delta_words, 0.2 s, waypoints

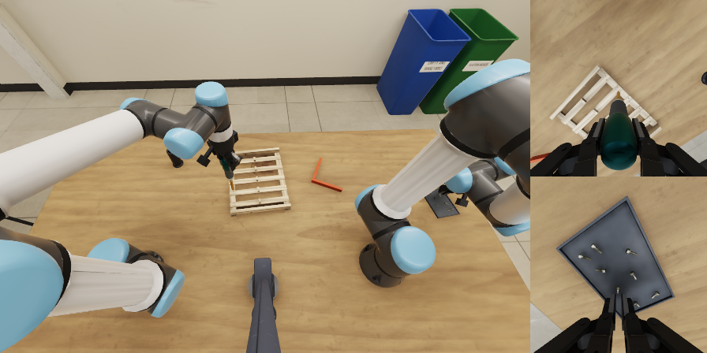R 736 811 444, 6 98 19, -93 -1 36, 7. L -132 637 457, 0 100 -1, -79 0 62, 37. Camera 850, 0 85 53, 100 0 0

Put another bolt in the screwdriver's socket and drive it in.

R right 1 down 3 near 1 cw 1 open 1 L left 1 down 2 close 10
